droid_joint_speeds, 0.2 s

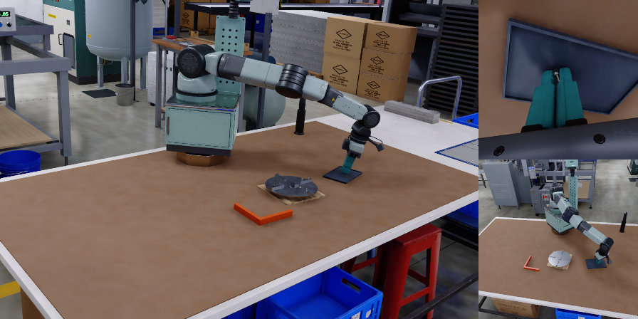R joints -67 90 57 49 -62 77 -157, 30 562 18, -1 -23 -97, 100 -6 0, 6. Camera 1976 261 739, -94 -5 -35, -8 99 7

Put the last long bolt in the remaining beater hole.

[0.01, -0.03, 0.00, 0.03, 0.01, 0.01, 0.03, 1.00]
